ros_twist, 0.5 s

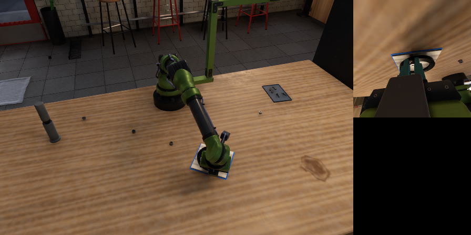R 488 43 35, -42 18 -89, -49 -87 5, 15. Camera 1023 -227 782, -74 19 -65, 26 96 -2

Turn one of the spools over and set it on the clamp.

twist: {linear: {x: 0.000, y: 0.000, z: -0.003}, angular: {x: 0.00, y: 0.00, z: 0.00}}
gripper: {position: 0.030}
